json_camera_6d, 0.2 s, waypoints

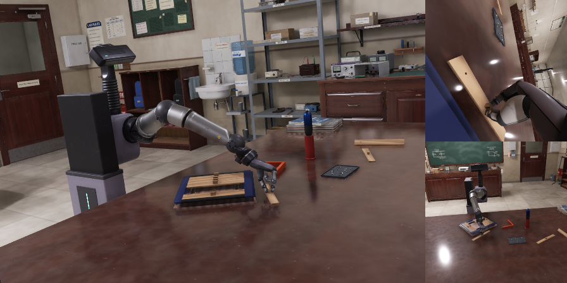R 199 169 1588, 12 98 -15, 99 -13 -7, 0, tips 13 31 104, 14 46 105, 6 37 54, -8 35 48. Base. Camera 526, -11 -97 -20
{"arm": {"position": [0.199, 0.169, 1.588], "rotation": [0.089, 0.138, 0.986, 0.988, -0.134, -0.071], "gripper": 0.000, "thumb": [0.013, 0.031, 0.104], "index": [0.014, 0.046, 0.105], "middle": [0.006, 0.037, 0.054], "ring": [-0.008, 0.035, 0.048]}, "base": [0.000, 0.000, 0.000]}

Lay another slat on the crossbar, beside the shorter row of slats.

{"arm": {"position": [0.198, 0.155, 1.585], "rotation": [0.089, 0.138, 0.986, 0.988, -0.134, -0.071], "gripper": 0.001, "thumb": [0.014, 0.042, 0.101], "index": [0.016, 0.035, 0.101], "middle": [0.006, 0.038, 0.053], "ring": [-0.008, 0.035, 0.048]}, "base": [0.000, 0.000, 0.000]}
